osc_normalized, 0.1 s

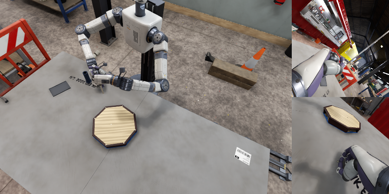R 516 17 6, -16 13 -98, 63 77 0, 0, tips 18 41 105, 20 54 107, 6 45 63, -10 43 56, -22 42 51. L 607 150 413, -10 -99 8, -99 9 -14, 0, tips 36 -63 103, 20 -36 70, 6 -34 70, -9 -31 65, -21 -29 64. Base. Camera 856 764 1048, -42 -34 -84, -68 73 5

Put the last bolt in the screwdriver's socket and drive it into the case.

[0.000, 0.000, 0.000, 0.000, 0.000, 0.000, 1.00, 0.000, 0.000, 0.000, 0.002, -0.008, -0.003, 0.000, 0.000, 0.000, 0.000, 0.000, 0.000, 0.000, 0.000, 0.000, 0.000, 0.000, 0.000, 0.000, 0.000, 0.000, 1.00, 0.000, 0.000, 0.000, 0.000, 0.000, 0.000, 0.000, 0.000, 0.000, 0.000, 0.000, 0.000, 0.000, 0.000, 0.000, 0.000, 0.000, 0.000]
